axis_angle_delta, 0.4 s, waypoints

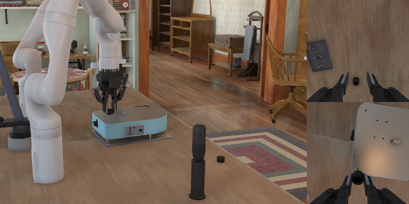R 321 -77 151, 0 0 -100, 98 20 0, 26. L 467 416 104, 0 0 -100, -100 8 0, 43. Camera -65 -1671 565, 32 92 -24, 94 -33 1

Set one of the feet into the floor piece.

right position: 0.0 0.0 0.0; rotation: -0.67 -0.72 -0.14 0.1; gripper: 2.4
left position: 1.3 7.4 -2.8; rotation: 0.01 -0.01 1.00 15.3
